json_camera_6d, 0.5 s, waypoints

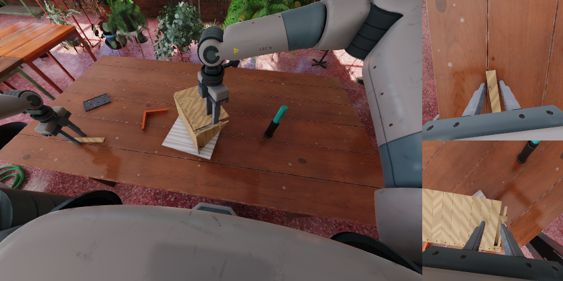R 5 -98 575, 0 53 85, 46 75 -47, 44. L -678 -9 729, 0 53 85, -1 -85 53, 40. Base. Camera 632, 0 -53 -85
{"right": {"position": [0.005, -0.098, 0.575], "rotation": [0.886, -0.394, 0.245, 0.464, 0.750, -0.471], "gripper": 0.044}, "left": {"position": [-0.678, -0.009, 0.729], "rotation": [-1.000, 0.005, -0.005, -0.007, -0.849, 0.529], "gripper": 0.040}, "base": [0.000, 0.000, 0.000]}

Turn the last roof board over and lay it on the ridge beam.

{"right": {"position": [0.005, -0.098, 0.574], "rotation": [0.883, -0.397, 0.249, 0.469, 0.751, -0.465], "gripper": 0.044}, "left": {"position": [-0.677, -0.006, 0.732], "rotation": [-1.000, -0.006, 0.004, 0.007, -0.851, 0.525], "gripper": 0.000}, "base": [0.000, 0.000, 0.000]}
